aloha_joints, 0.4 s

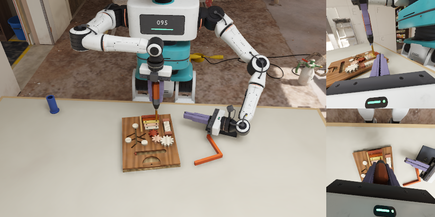R joints 96 17 -92 105 -85 88 -85, 383 -12 174, 0 0 -100, 13 99 0, 33. L joints 51 45 -86 64 -18 86 -123, 384 130 82, -33 -94 -7, -94 34 0, 2. Torso joints 347. Base. Camera 1364 76 975, -75 -4 -66, -6 100 0
[0.895, 0.792, -1.498, 1.113, -0.306, 1.500, -2.139, 0.02, 1.674, 0.289, -1.612, 1.827, -1.481, 1.533, -1.478, 0.26, 0.347, 0.000, 0.000, 0.000]

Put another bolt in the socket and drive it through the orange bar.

[0.895, 0.792, -1.498, 1.113, -0.306, 1.501, -2.140, 0.04, 1.722, 0.220, -1.563, 1.761, -1.420, 1.583, -1.465, 0.18, 0.348, 0.000, 0.000, 0.000]
